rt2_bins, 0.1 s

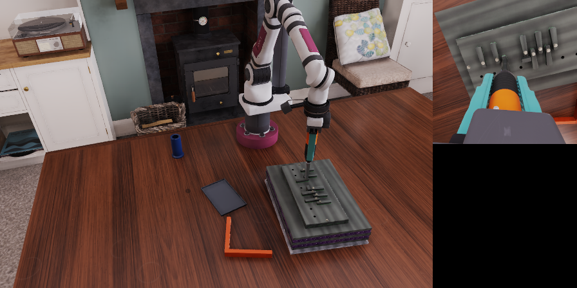R 388 25 957, 0 0 -100, 89 -45 0, 30. Camera 1127 -416 1604, -79 17 -59, 25 97 -5

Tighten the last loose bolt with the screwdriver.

0 128 128 128 128 128 128 255
